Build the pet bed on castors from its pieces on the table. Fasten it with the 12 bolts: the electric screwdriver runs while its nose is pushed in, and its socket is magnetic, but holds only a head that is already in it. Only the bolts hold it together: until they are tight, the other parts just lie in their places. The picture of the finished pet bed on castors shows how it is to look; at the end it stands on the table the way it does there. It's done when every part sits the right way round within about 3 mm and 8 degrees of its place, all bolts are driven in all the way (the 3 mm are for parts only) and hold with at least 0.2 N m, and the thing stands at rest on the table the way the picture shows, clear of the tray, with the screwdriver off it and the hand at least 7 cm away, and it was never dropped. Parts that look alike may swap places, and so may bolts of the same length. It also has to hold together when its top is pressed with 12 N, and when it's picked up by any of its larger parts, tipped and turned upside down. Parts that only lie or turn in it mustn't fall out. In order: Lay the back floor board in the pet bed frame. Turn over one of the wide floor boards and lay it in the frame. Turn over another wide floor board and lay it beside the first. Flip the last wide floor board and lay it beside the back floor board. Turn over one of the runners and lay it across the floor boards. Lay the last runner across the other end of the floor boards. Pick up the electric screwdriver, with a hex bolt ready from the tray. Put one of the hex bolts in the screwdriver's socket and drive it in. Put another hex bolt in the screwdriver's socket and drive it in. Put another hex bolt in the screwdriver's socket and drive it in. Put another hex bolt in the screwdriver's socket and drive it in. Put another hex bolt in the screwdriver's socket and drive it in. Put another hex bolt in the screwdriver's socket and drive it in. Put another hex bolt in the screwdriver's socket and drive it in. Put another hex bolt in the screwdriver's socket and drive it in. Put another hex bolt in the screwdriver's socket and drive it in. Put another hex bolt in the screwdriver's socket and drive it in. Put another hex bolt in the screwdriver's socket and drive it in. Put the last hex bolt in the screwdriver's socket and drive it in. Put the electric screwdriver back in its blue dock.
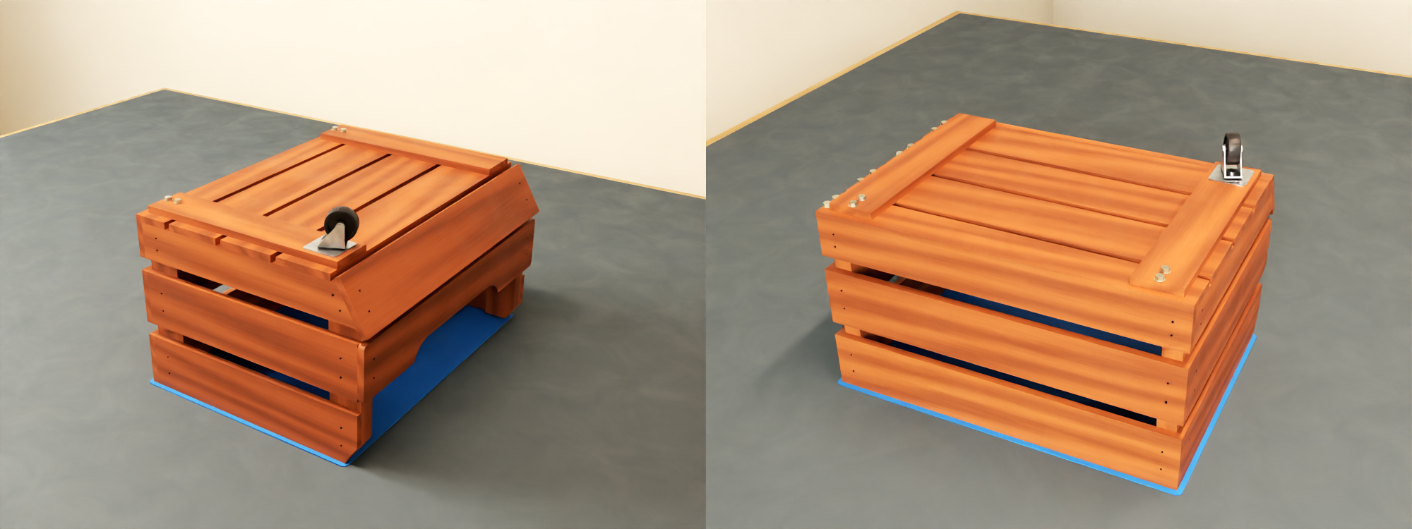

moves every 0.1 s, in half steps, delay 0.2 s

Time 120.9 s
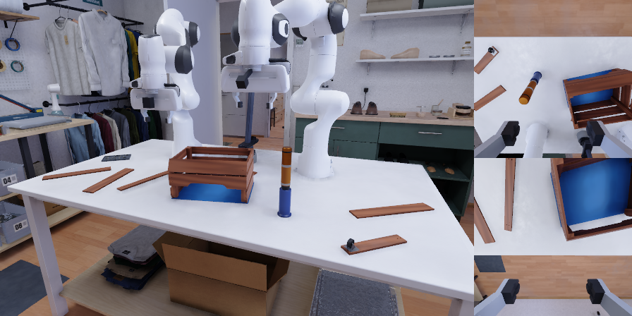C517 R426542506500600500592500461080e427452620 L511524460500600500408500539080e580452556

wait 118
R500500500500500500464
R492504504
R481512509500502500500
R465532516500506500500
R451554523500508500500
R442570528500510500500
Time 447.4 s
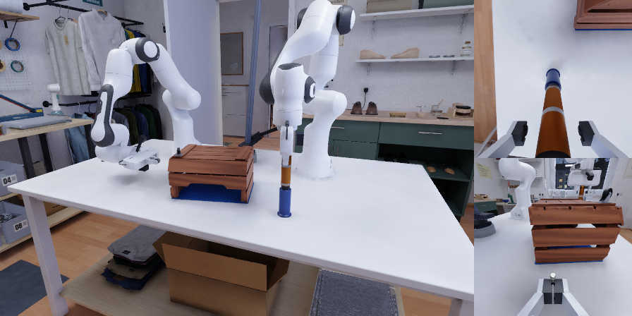C517 R411592545597511478477500403002e385475593 L537568466500600500517500599060e585452552

L500502500500500500460
L500502500500500500460
L502502500500500500460
L502502500500500500465
hold
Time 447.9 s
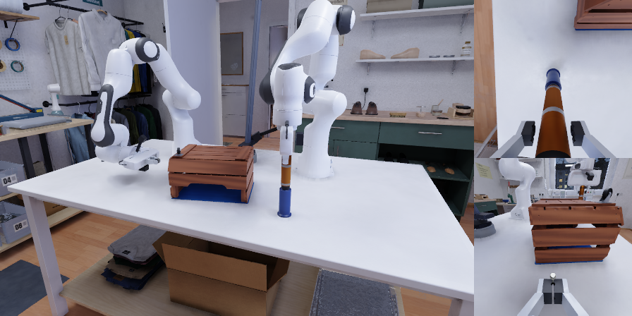C517 R411592545597511478477500403002e385475593 L537568466500600500517500599031e585452552

hold
L500502500
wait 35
L502494500
L502478500
L500454500
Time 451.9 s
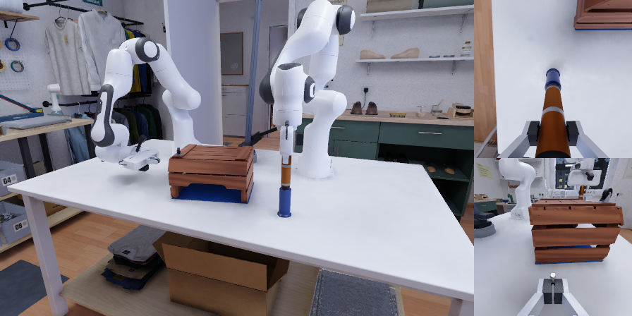C517 R411592545597511478477500403002e385475593 L537568466500600500517500599031e585452553

L498430496
L500420498
L500418500
L498420504
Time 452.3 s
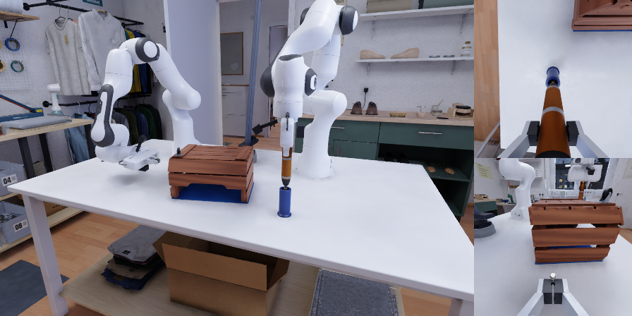C517 R411592545597511478477500403002e385475593 L537558466500600500517500599031e592451558

L496418504
L483418513
L461416524
L442422538
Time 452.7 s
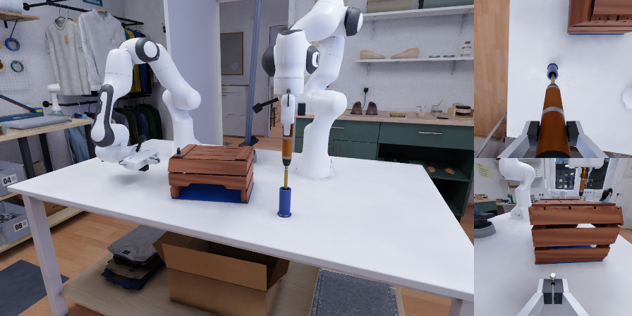C517 R411592545597511478477500403002e385475593 L537541467500600500517500599031e598451564

L433428544
L427438550
L425442551
L423446553
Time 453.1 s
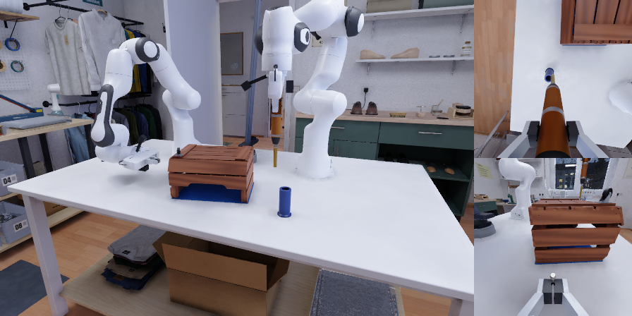C517 R411592545597511478477500403002e385475593 L525525475500600500517500599031e599451567

L423448553
L421452555500500502500
L419456553
L417458553
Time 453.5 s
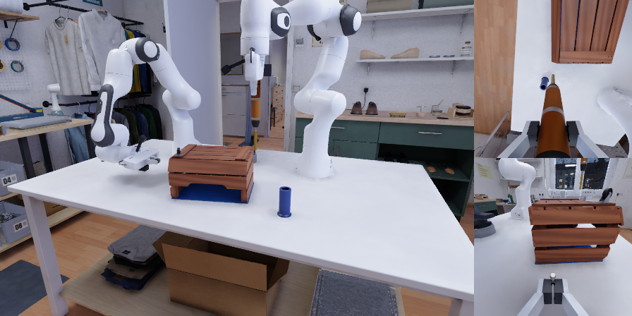C517 R411592545597511478477500403002e385475593 L509514486500600500516500599031e596451567

L417462555
L417466557500502502500
L415472555
L413476555
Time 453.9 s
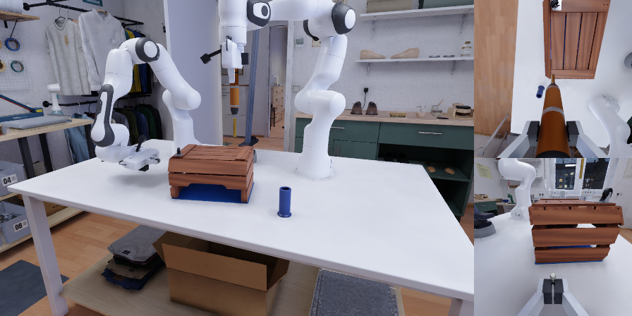C517 R411592545597511478477500403002e385475593 L491506498499600500516500599031e590450565

L411482555
L411488555500500502500
L411496555
L411502555
